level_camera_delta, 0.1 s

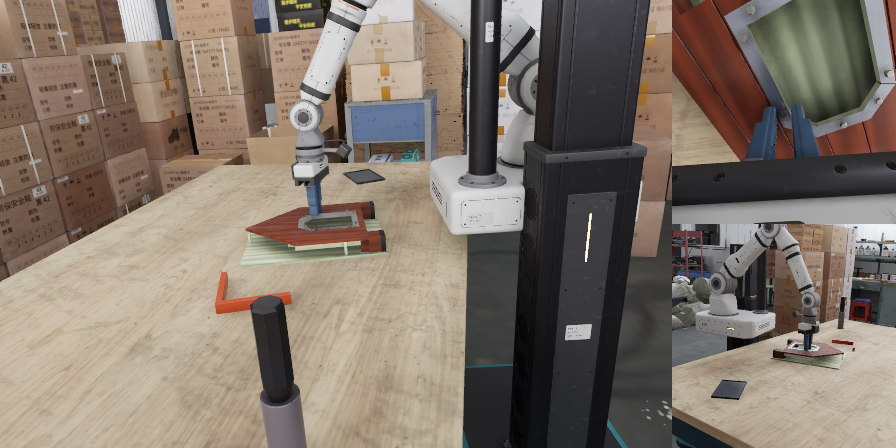R -78 370 1119, 0 100 0, -30 0 -96, 14. Base. Camera 427, -3 34 94, 100 8 0

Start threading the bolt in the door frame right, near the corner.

R500500500500500500486 B500500500
